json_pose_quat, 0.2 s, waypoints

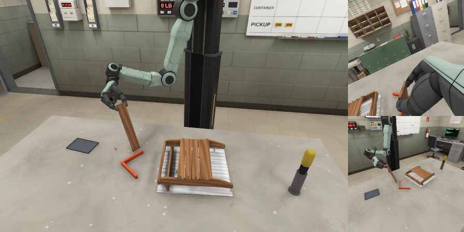R 603 -11 240, 0 85 -53, 100 1 0, 22, tips 20 27 149, 20 83 150, 8 54 76, -14 52 67. Base. Camera 1147 823 768, -64 -56 -53, -65 76 -1
{"arm": {"position": [0.603, -0.011, 0.240], "rotation": [0.344, -0.616, -0.621, -0.343], "gripper": 0.022, "thumb": [0.020, 0.027, 0.149], "index": [0.020, 0.083, 0.150], "middle": [0.008, 0.054, 0.076], "ring": [-0.014, 0.052, 0.067]}, "base": [0.000, 0.000, 0.000]}

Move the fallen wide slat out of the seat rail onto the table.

{"arm": {"position": [0.603, -0.052, 0.227], "rotation": [0.342, -0.618, -0.622, -0.339], "gripper": 0.007, "thumb": [0.020, 0.036, 0.147], "index": [0.021, 0.075, 0.148]}}
